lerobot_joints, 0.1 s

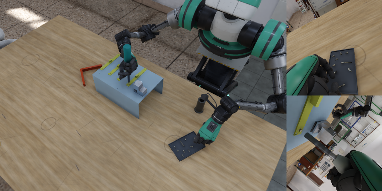R joints 39 47 -1 108 93 -53 -125, 636 -248 256, 98 16 -9, -17 97 -16, 0, tips 16 49 121, 24 47 124, 5 38 119, -10 39 74, -22 37 71. L joints 45 38 -32 111 35 -78 46, 577 146 36, 0 -22 -98, -100 -3 1, 2, tips 18 -35 106, 18 -59 107, 6 -43 74, -10 -40 66, -21 -39 59. Torso joints 155. Base. Camera 1146 260 1013, -50 -38 -78, -60 80 -1
{"right_j1.pos": 38.7, "right_j2.pos": 47.1, "right_j3.pos": -1.3, "right_j4.pos": 107.5, "right_j5.pos": 92.9, "right_j6.pos": -52.8, "right_j7.pos": -125.0, "right_grip.pos": 0, "right_thumb_x.pos": 15.7, "right_thumb_y.pos": 48.7, "right_thumb_z.pos": 120.7, "right_index_x.pos": 23.8, "right_index_y.pos": 46.7, "right_index_z.pos": 124.5, "right_middle_x.pos": 4.9, "right_middle_y.pos": 37.5, "right_middle_z.pos": 118.9, "right_ring_x.pos": -9.6, "right_ring_y.pos": 38.8, "right_ring_z.pos": 73.7, "right_little_x.pos": -21.7, "right_little_y.pos": 37.3, "right_little_z.pos": 71.4, "left_j1.pos": 45.4, "left_j2.pos": 38.1, "left_j3.pos": -32.0, "left_j4.pos": 111.0, "left_j5.pos": 35.1, "left_j6.pos": -78.2, "left_j7.pos": 46.0, "left_grip.pos": 2, "left_thumb_x.pos": 17.8, "left_thumb_y.pos": -34.7, "left_thumb_z.pos": 105.9, "left_index_x.pos": 18.4, "left_index_y.pos": -59.3, "left_index_z.pos": 107.5, "left_middle_x.pos": 6.5, "left_middle_y.pos": -43.1, "left_middle_z.pos": 73.9, "left_ring_x.pos": -10.2, "left_ring_y.pos": -40.3, "left_ring_z.pos": 65.8, "left_little_x.pos": -21.2, "left_little_y.pos": -39.1, "left_little_z.pos": 59.4, "t1.pos": 155.4, "forward.pos": 0.0, "left.pos": 0.0, "turn_left.pos": 0.0}

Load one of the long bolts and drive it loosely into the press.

{"right_j1.pos": 39.0, "right_j2.pos": 47.3, "right_j3.pos": -1.5, "right_j4.pos": 107.5, "right_j5.pos": 92.9, "right_j6.pos": -53.1, "right_j7.pos": -124.4, "right_grip.pos": 0, "right_thumb_x.pos": 29.8, "right_thumb_y.pos": 77.4, "right_thumb_z.pos": 102.7, "right_index_x.pos": 14.2, "right_index_y.pos": 21.7, "right_index_z.pos": 109.5, "right_middle_x.pos": 3.9, "right_middle_y.pos": 31.6, "right_middle_z.pos": 114.3, "right_ring_x.pos": -9.6, "right_ring_y.pos": 40.2, "right_ring_z.pos": 65.6, "right_little_x.pos": -20.5, "right_little_y.pos": 39.2, "right_little_z.pos": 59.7, "left_j1.pos": 43.4, "left_j2.pos": 37.8, "left_j3.pos": -32.8, "left_j4.pos": 109.5, "left_j5.pos": 34.7, "left_j6.pos": -74.2, "left_j7.pos": 44.0, "left_grip.pos": 1, "left_thumb_x.pos": 17.5, "left_thumb_y.pos": -34.9, "left_thumb_z.pos": 105.9, "left_index_x.pos": 18.3, "left_index_y.pos": -59.4, "left_index_z.pos": 107.4, "left_middle_x.pos": 6.5, "left_middle_y.pos": -43.2, "left_middle_z.pos": 74.0, "left_ring_x.pos": -10.3, "left_ring_y.pos": -40.2, "left_ring_z.pos": 65.7, "left_little_x.pos": -21.6, "left_little_y.pos": -38.8, "left_little_z.pos": 59.3, "t1.pos": 155.5, "forward.pos": 0.0, "left.pos": -0.1, "turn_left.pos": 0.0}
